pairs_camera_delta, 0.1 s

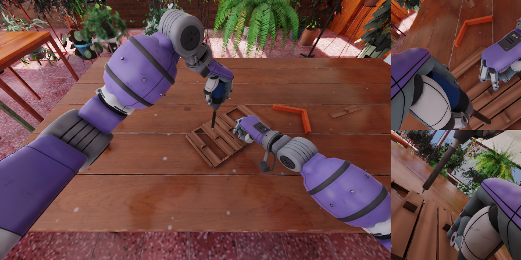R 153 8 584, -27 18 95, -42 -91 5, 0, tips 21 44 81, 18 47 124, 6 44 75, -10 40 66. L 64 -94 478, -3 63 77, -87 36 -34, 27, tips 16 -27 124, 21 -70 125, 4 -68 124, -12 -65 121. Base. Head 0 50. Camera 478, 0 -64 -77

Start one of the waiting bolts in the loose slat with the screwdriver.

R: position x=+0 y=+0 z=+0 thumb thumb_x=+0 thumb_y=+0 thumb_z=+0 index index_x=+0 index_y=+1 index_z=+1 middle middle_x=+0 middle_y=+0 middle_z=+0 ring ring_x=+0 ring_y=+0 ring_z=+0 | L: position x=+5 y=+32 z=-28 rotation rx=-0.2 ry=+0.0 rz=+0.1 grip=-15 thumb thumb_x=+3 thumb_y=-29 thumb_z=-11 index index_x=-1 index_y=+18 index_z=-5 middle middle_x=+1 middle_y=+8 middle_z=-3 ring ring_x=+0 ring_y=+0 ring_z=+0
